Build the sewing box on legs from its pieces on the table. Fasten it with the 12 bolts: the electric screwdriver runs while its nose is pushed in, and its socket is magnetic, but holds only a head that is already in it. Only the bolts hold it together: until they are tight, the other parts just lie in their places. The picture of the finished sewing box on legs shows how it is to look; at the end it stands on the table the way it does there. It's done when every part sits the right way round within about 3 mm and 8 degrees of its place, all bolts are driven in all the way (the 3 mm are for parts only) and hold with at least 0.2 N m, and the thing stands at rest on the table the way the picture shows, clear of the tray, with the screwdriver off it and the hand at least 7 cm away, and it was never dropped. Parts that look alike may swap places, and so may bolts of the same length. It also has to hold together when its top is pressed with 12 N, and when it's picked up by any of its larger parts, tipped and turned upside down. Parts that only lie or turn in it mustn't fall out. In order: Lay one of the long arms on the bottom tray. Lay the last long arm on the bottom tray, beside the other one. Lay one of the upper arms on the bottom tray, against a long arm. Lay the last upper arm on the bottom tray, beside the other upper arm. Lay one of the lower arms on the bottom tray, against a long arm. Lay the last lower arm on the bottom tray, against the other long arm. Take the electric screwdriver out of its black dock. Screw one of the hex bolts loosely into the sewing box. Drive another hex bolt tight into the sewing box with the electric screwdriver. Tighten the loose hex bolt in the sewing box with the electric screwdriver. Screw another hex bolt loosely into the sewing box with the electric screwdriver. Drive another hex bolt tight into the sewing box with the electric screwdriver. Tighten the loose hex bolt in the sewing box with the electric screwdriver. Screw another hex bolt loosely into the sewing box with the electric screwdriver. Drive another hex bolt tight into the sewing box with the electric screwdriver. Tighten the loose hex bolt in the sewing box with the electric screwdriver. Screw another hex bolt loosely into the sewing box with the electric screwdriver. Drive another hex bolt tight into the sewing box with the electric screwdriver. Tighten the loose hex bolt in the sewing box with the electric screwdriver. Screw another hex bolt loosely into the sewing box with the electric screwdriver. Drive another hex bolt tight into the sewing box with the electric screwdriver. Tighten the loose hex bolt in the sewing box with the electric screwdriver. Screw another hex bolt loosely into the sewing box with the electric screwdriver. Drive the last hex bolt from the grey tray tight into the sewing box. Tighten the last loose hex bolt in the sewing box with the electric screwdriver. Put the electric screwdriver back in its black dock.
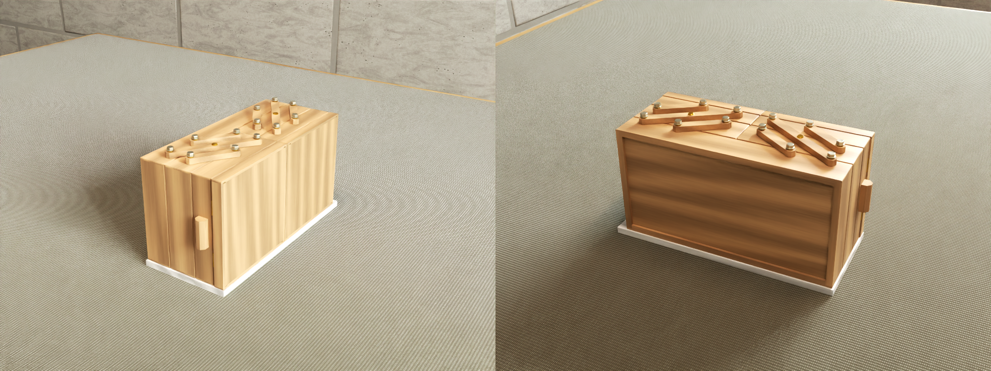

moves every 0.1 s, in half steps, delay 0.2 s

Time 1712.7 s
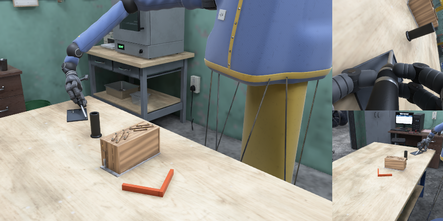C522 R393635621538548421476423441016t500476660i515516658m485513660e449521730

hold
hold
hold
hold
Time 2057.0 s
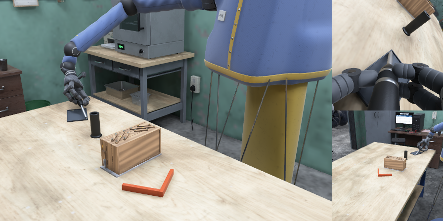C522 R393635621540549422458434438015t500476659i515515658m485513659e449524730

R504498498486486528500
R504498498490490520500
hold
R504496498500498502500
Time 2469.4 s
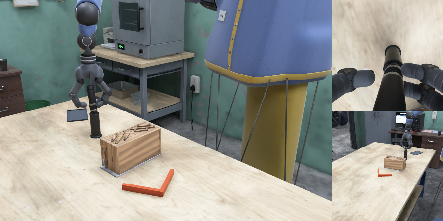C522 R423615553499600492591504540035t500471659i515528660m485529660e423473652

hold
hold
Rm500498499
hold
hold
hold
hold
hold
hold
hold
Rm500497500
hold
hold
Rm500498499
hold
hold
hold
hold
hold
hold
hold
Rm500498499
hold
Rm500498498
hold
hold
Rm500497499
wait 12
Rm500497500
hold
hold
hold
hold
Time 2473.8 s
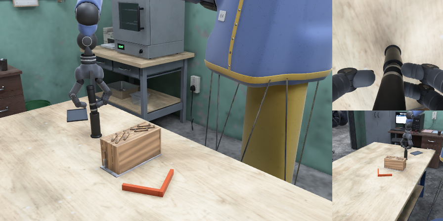C522 R423615553499600492591504540035t500471659i515528660m485528660e423473652

hold
hold
Rm500497499
hold
hold
hold
hold
hold
hold
hold
Rm500498498
hold
hold
hold
hold
hold
Rm500497499
hold
hold
hold
hold
hold
hold
Rm500497500
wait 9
Rt500497500i500503500m500501499
R506498498t500495500i500504500m500503499
R510496498m500504499
R512496498
R512496498
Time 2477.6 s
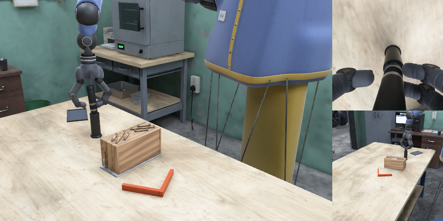C522 R424615553499600492591504540040t500467659i515531660m485530660e423473652

Rm500501501
hold
hold
hold
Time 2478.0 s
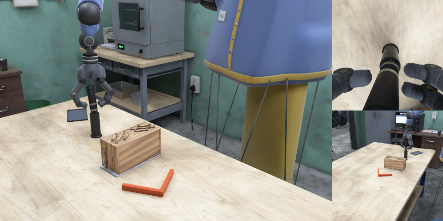C522 R425614553499600492591504540044t500466659i515532661m485532660e423473652

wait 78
R504488498
R502474498
R500458500t500496504i500508508m500507508
R500444500t500491513i500516518m500515518e510468512
R498432500t500483517i500516516m500516516
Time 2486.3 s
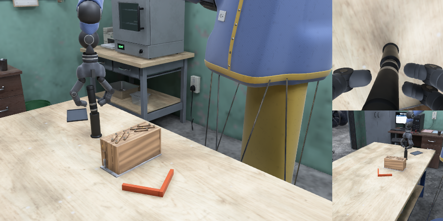C522 R425611552499600492591504540044t500466659i515532661m485533661e424470653

R496422500
R496418500i500504502m500504502e516456518
R496418498i500501500
R498424496
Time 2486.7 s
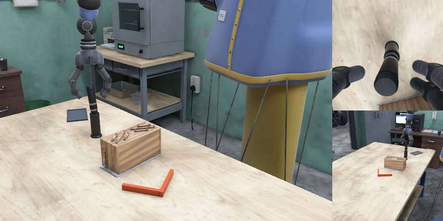C522 R424596553499600492591504540078t500449676i515550678m485550678e427460657

R498438498
R500460500e510480506
R500482498
hold
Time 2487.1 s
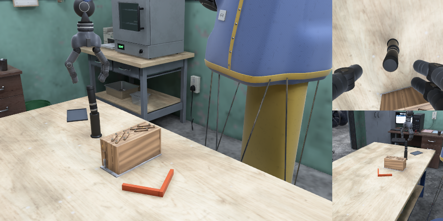C522 R423581553499600492591504540080t500448677i515550678m485550678e430453660

hold
hold
R504496500
hold
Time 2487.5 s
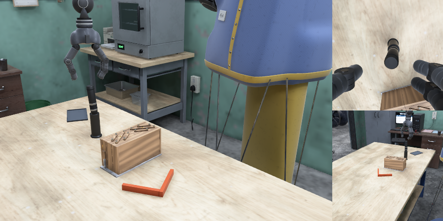C522 R423581553500600492591504540080t500448677i515550678m485550678e431452659

hold
hold
hold
hold
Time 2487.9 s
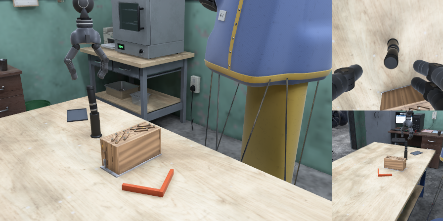C522 R423580553499600492591504540080t500448677i515550678m485550678e431452659

hold
hold
hold
hold
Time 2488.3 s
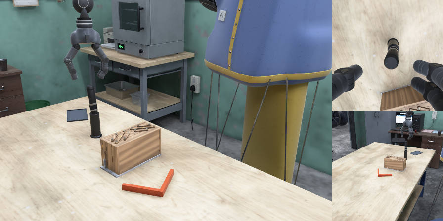C522 R423580553499600492591504540080t500448677i515550678m485550678e431452659

hold
hold
hold
hold
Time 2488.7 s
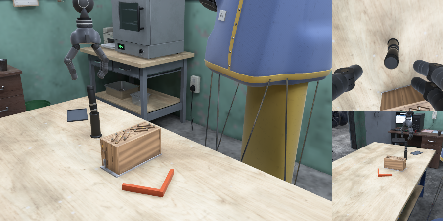C522 R423580553499600492591504540080t500448677i515550678m485550678e431452659

done
